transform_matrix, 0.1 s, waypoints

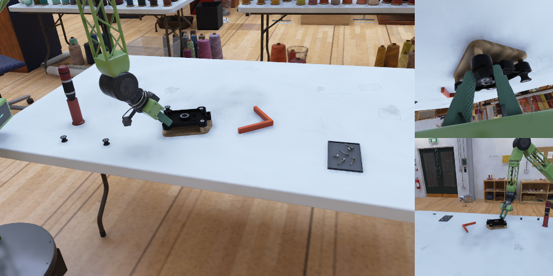R 770 118 49, 46 41 -79, -67 74 0, 30. Base. Camera 946 -993 653, -3 85 -52, 100 0 -7
matrix: -0.578 -0.674 0.459 0.770 -0.532 0.738 0.414 0.118 -0.619 -0.005 -0.786 0.049; gripper: 0.030
base: 0.000 0.000 0.000

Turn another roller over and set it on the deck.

matrix: -0.572 -0.679 0.460 0.765 -0.537 0.734 0.416 0.117 -0.620 -0.009 -0.785 0.060
